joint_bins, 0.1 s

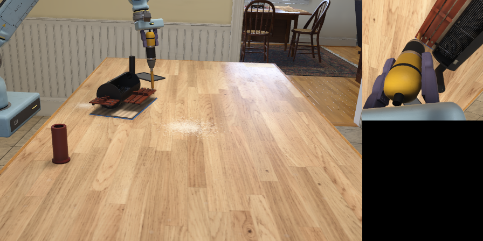R joints -5 33 16 77 -49 78 -115, 646 105 225, 19 -22 -96, -85 -53 -5, 36. Torso joints 405. Base. Camera 832 -1459 488, -3 94 -34, 100 4 3

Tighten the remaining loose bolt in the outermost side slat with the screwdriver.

128 129 128 129 128 126 129 0 128 128 128 128
